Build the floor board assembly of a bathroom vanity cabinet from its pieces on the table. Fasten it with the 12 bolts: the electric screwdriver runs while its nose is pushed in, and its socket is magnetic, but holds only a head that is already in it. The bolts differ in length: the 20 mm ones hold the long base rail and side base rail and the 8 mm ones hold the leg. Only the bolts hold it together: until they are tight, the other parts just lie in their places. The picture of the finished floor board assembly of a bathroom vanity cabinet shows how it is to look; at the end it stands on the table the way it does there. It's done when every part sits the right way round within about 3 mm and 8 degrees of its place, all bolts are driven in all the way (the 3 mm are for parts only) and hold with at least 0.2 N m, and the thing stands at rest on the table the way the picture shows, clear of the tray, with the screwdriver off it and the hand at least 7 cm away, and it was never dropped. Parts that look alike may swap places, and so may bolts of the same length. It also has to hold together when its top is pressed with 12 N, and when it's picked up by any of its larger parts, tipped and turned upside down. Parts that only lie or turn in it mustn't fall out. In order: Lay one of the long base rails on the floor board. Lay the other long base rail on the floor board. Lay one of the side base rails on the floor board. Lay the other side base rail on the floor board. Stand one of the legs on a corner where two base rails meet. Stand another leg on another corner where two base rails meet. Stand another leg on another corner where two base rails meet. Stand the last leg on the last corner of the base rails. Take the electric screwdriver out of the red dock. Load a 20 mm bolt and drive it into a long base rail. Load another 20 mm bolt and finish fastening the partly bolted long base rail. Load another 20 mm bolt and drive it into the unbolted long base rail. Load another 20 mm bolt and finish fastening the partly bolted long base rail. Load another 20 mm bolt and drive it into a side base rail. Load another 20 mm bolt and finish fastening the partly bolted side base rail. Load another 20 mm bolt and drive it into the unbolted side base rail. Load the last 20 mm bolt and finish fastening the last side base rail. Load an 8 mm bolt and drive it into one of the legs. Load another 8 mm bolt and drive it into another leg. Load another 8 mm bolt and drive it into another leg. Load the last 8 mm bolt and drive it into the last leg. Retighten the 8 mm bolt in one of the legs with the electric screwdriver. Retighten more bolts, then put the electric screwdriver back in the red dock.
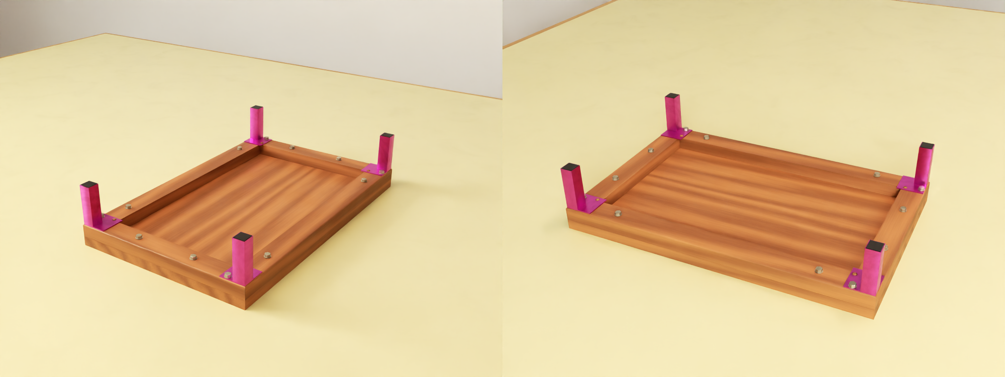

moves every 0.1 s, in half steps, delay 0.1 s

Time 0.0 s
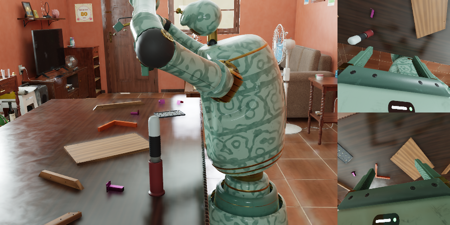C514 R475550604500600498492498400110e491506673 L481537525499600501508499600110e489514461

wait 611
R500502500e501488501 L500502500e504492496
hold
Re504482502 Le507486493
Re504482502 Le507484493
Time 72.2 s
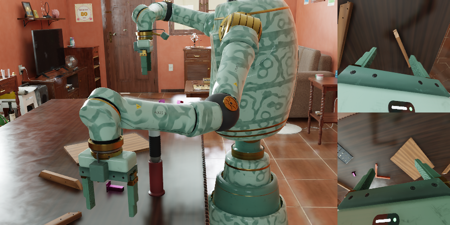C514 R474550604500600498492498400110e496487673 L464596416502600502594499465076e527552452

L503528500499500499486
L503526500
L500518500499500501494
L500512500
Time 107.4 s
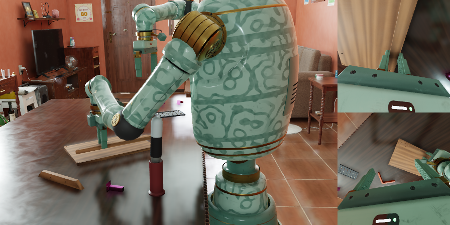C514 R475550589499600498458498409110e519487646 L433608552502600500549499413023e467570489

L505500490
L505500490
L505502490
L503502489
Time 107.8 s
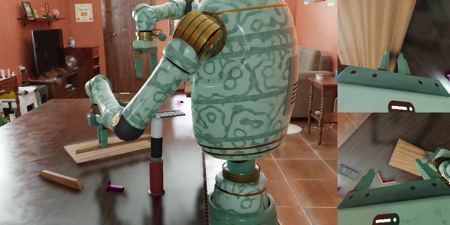C514 R476550589499600498458498409110e519487646 L434608551502600500549499413023e467570488

L505502490
L503500492
L503500494
hold
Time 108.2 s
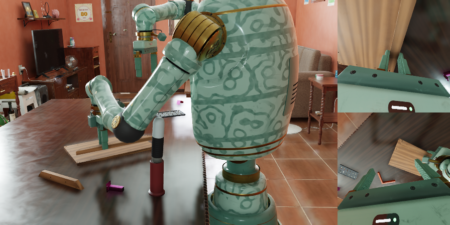C514 R475550589499600498458498409110e519487646 L434608549502600500549499413023e467570486

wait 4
L501504499
L501506499
L501508499
L501510499
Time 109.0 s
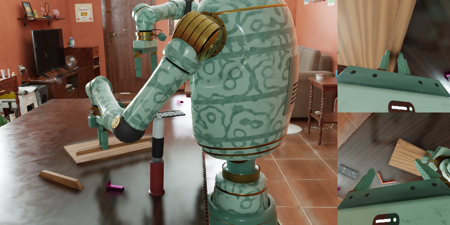C514 R475549589499600498458498409110e519487646 L434609549502600500549499413023e467571486

L501512499
L500510497
L501510499
L501510499501500501500
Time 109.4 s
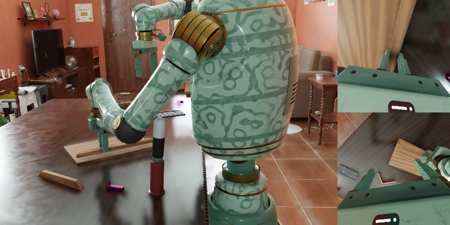C514 R475550589499600498458498409110e519487646 L434611549502600500549499413023e468571486

L501510499
L499510499
L499508499
L501508499
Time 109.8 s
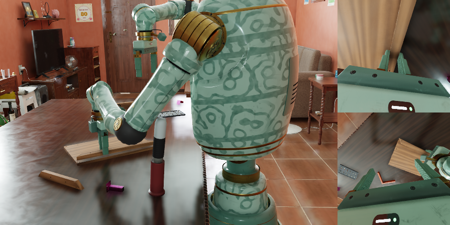C514 R475549589499600498458498409110e519487646 L434614549501600500549500413023e469572486

L503508497
L500506497
L499504499
L499506499
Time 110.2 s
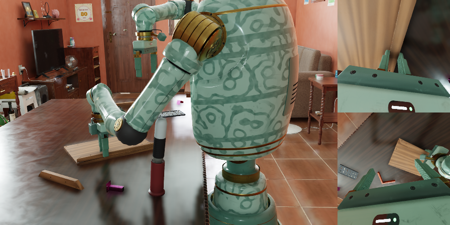C514 R475549589499600498458498409110e519487646 L434615549502600501549500413023e469572486

L500506497
L500508497
L500510497
L500498500500500500500
hold
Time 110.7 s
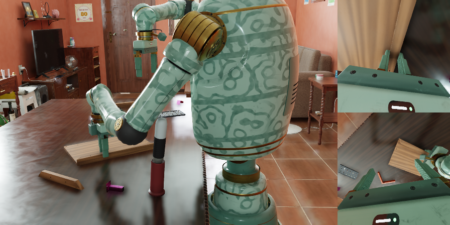C514 R476549589499600498458498409110e519487646 L434616549502600501549500413023e469572486

L501500499
hold
hold
hold
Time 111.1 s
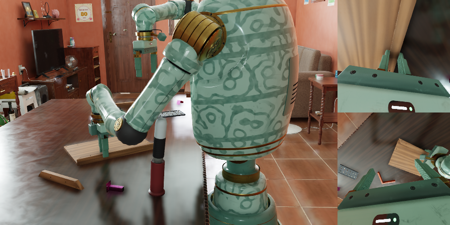C514 R475549589499600498458498409110e519487646 L434616549502600501549500413023e469572486

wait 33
L500500497500500500514
L500500497499500501513
hold
L500498500500500500500
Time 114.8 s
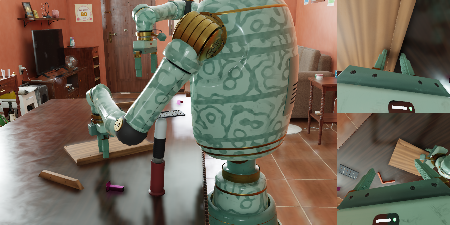C514 R475550589499600498458498409110e519487646 L434616549502600500549500413036e469572486

hold
L500494500
R501498499 L500486500500500500505
L500472500
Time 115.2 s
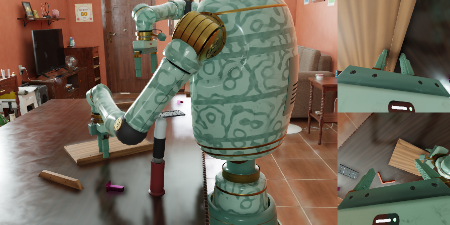C514 R475550589499600498458498409110e519487646 L434615549502600500549499413036e469572486

L501458499500500500510
L501448499
L500448500500500500503
L501458499
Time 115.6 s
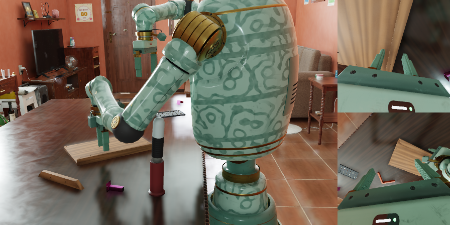C514 R475549589499600498458498409110e519487646 L434607549502600501549500413047e467570486

L501472499
L501486499
Le492494497
hold
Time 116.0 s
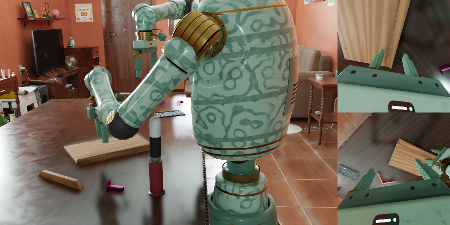C514 R475549589499600498458498409110e519487646 L434601549502600501548500413050e464568486

hold
hold
hold
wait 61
Le490490492
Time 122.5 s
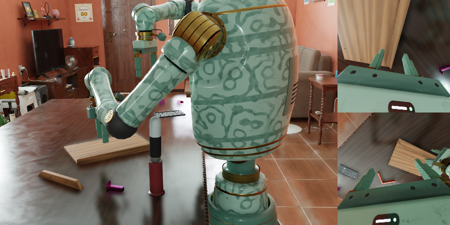C514 R475549589499600498458498409110e519487646 L434601549502600500548499413050e463567485

L501498501e468472480
Le454456474
Le452448471
Le453444475
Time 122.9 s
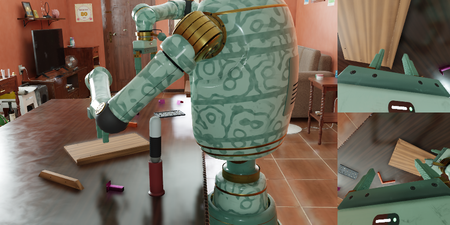C514 R475549589499600498458498409110e519487646 L434601549501600500549499413050e457562482

L501498499e457442480
Le460438485
Le464436490
Le468438494
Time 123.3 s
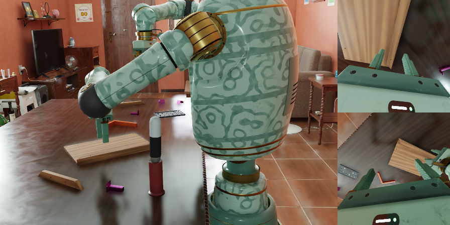C514 R475549589499600498458498409110e519487646 L434601549501600500549499413050e448549478

Le475444499
hold
hold
L501500499
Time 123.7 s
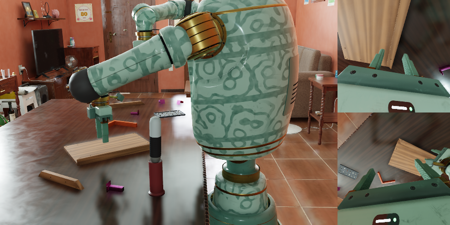C514 R475549589499600498458498409110e519487646 L434601549502600500549499413050e443539478

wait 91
R501500499
R502502493496502498500
R504502483489504497500
R503504473482506498500e501516507
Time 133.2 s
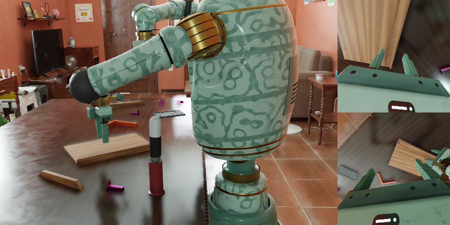C514 R476550588500600497457497410110e519488646 L434601549502600500549499413050e443539477

R504506463475508496500
R503504453468512491500e501528510
R504500445461516490500e502530509
R503494438454520488500e505538512
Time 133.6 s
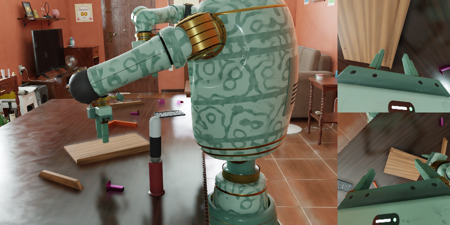C514 R476551581503598479451483415110e519493647 L434601549502600500549499413050e442539477

R499486431447526486500e508546515
R492476432441532480500e509556516
R480462434436538477500e512558516
R470450441432546473500e518562516
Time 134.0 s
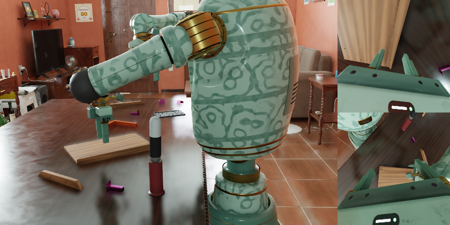C514 R475548566505582444433461437110e520502650 L434601549502600500549499413050e443539477

R457438453426552467500e522566515
R440432476422558463500
R422432504421564458500e533572513
R405438535419570450500
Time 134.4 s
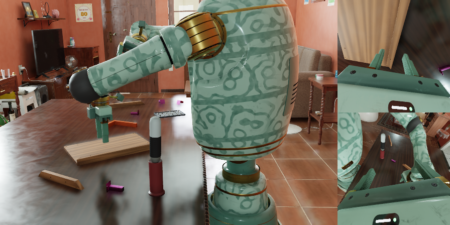C514 R466535556492543410409460490110e524516653 L434601549502600500549500413050e443539477

R392452572419574444500e543568509
R388480608418576440500
R387512644417580433500e554566505
R399552674417582427500
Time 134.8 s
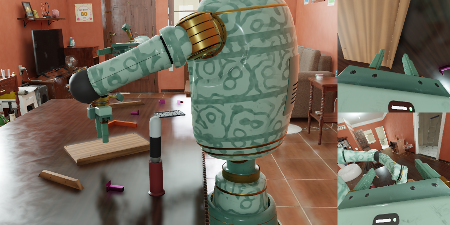C514 R443525571450500414414513550110e533530655 L434601549502600500549500413050e443539477

R418592697417586424500
R445628713419588423500
R478650716420588424500e555546495
R506656711424590429500
